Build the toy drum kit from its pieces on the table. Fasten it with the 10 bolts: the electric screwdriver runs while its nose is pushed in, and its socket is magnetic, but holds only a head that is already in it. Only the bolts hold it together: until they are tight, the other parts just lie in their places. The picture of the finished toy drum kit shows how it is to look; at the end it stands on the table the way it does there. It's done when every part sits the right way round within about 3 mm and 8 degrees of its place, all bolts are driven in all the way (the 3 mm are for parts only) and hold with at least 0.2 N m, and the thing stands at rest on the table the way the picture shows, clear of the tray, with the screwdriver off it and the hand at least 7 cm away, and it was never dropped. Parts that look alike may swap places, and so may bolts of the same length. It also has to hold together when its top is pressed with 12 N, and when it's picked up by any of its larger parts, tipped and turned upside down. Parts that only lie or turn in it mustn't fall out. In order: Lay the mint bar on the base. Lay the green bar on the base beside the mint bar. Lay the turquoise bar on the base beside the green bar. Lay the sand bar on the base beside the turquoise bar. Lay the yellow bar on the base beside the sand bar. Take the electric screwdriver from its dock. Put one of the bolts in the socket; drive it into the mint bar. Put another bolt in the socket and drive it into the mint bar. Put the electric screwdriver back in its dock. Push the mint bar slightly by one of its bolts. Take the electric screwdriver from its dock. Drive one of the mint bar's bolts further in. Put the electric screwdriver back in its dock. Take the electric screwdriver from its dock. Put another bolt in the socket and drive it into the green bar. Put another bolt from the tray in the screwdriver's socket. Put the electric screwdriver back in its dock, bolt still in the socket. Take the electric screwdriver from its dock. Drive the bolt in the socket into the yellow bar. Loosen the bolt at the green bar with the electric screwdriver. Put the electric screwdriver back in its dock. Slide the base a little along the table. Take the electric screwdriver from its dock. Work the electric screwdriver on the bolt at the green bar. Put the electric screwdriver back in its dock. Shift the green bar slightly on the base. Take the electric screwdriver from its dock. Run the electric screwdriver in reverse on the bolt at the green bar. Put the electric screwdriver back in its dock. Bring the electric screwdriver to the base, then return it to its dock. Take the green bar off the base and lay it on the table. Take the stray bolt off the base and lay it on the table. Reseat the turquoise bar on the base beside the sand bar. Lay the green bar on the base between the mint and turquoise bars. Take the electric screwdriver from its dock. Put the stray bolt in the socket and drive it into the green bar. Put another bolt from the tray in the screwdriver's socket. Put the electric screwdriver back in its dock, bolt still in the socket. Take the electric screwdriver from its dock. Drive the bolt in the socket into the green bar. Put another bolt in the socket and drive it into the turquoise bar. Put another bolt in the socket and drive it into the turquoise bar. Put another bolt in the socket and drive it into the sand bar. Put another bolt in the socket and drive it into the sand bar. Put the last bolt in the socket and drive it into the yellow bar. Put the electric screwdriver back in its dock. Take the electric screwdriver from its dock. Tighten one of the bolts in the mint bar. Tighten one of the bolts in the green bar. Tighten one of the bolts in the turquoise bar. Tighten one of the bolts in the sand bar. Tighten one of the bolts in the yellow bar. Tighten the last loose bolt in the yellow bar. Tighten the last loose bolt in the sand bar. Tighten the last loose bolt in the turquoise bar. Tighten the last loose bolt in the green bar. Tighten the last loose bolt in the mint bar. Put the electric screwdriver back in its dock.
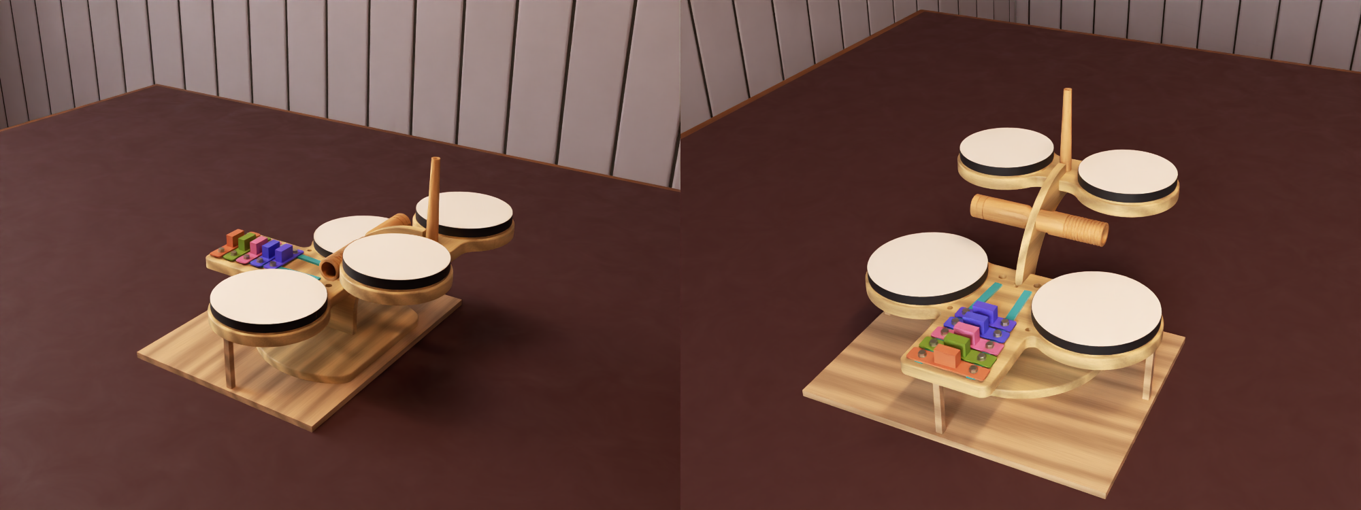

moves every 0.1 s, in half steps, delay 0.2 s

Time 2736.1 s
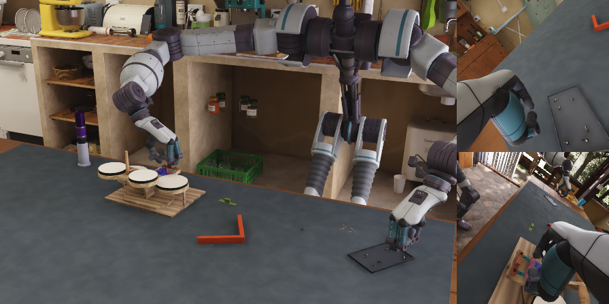C521 R445671661500600500586500448011t524536633i526580635m509555593e440592778 L609678541500600500578500562000t524456634i527428636m509446593e719626626

R481484462500496500500
R482486467501496502500
R488490477
R492492486
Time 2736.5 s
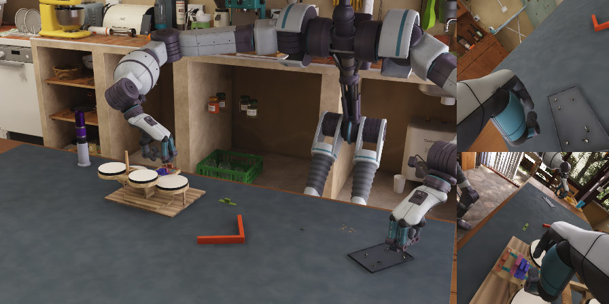C521 R441667654500600500587500451011t524536633i526580635m509555593e439593769 L609678540500600500578500563000t524456634i527428636m509446593e719626626

R497496495500500500500
hold
hold
hold
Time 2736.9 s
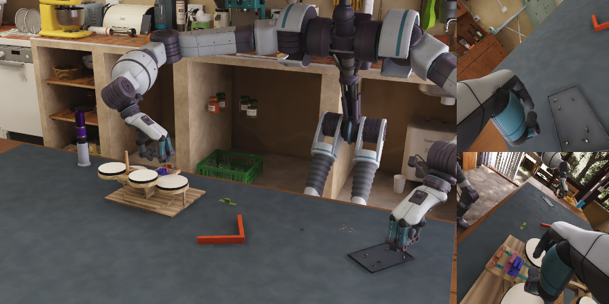C521 R440666652500600500587500451011t524536633i526580635m509555593e439593767 L609678541500600500578500562000t524456634i527428636m509446593e719626626

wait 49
Rt500498500i500502500
R502502503t500497500i499503500
R505506508500502500500t500497500
R509510515500504500500
R512514523500504500500i500501500
R512516530500506500500
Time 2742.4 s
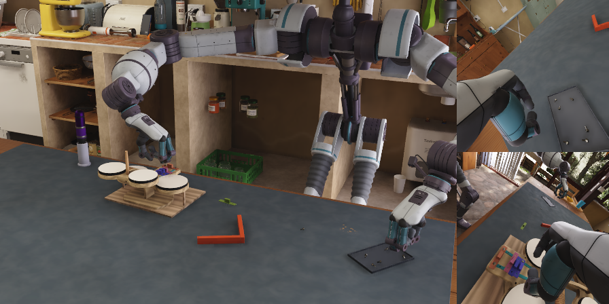C521 R440667653500600500587500450015t524533633i526583635m509555593e439593769 L609678540500600500578500562000t524456634i527428636m509446593e719626626

R513516532500508500500
R513516529
R512518523499504498500
R508516514499504498500
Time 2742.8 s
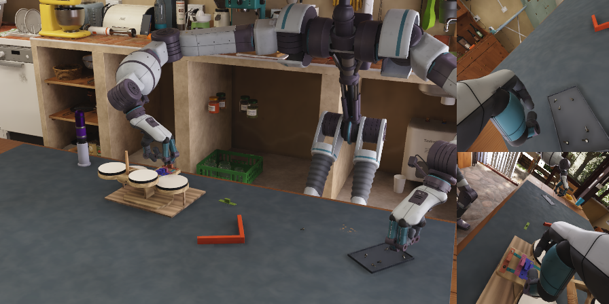C521 R443670659500600500584500446016t524533633i526584635m509555593e439593777 L609678541500600500578500562000t524456634i527428636m509446593e719626626

R503514508
R502512503
R500508500
hold
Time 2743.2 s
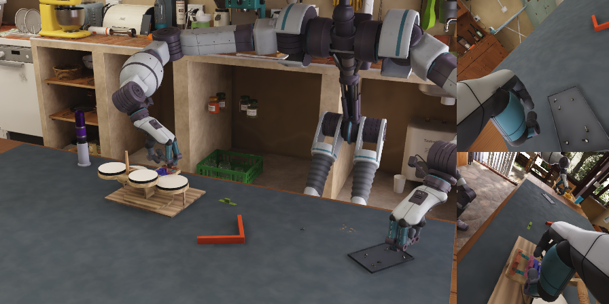C521 R444674662500600500583500445016t524533633i526584635m509555593e440593779 L609678541500600500578500563000t524456634i527428636m509446593e719626626

hold
hold
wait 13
R502504499
R503506498
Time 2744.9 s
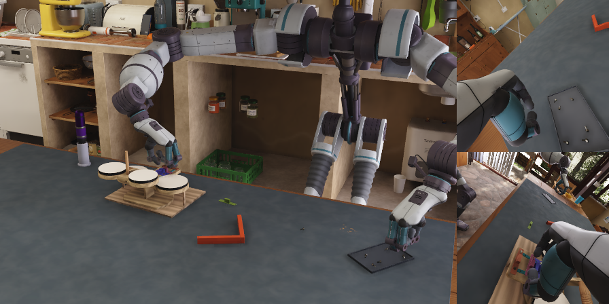C521 R444674662500600500583500445016t524533633i526584635m509555593e440593779 L609678541500600500578500562000t524456634i527428636m509446593e719626626

R504510495
R504512495e499496494
R502514496
R499512498
